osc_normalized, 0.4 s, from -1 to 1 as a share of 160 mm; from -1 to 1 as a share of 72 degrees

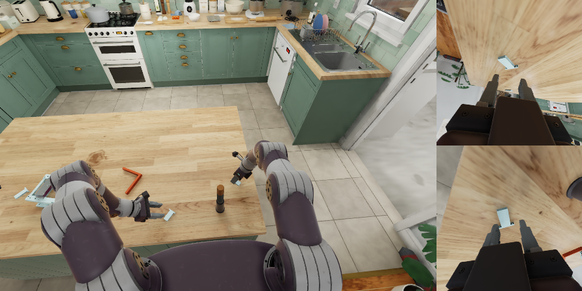R 545 -152 42, 6 31 -95, -72 67 17, 44. L 385 244 71, 18 -62 -76, 96 27 0, 44. Base. Camera 21 -6 962, 64 -6 -76, -9 -100 0

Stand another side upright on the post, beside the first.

[-0.037, -0.053, 0.025, 0.150, -0.198, -0.041, 0.07, 0.000, -0.002, 0.001, 0.000, 0.000, 0.000, 0.06, 0.000, 0.000, 0.000]
